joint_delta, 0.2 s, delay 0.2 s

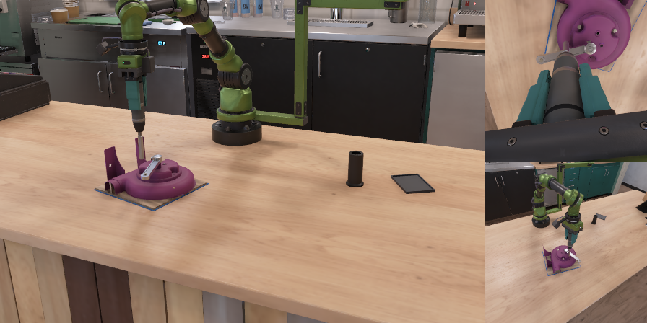R joints 8 38 13 53 -42 108 -135, 526 -8 254, 3 0 -100, -97 -24 -3, 33. Camera 1647 826 614, -84 -41 -36, -43 90 -2

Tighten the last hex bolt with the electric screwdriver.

R462552494402474542497467
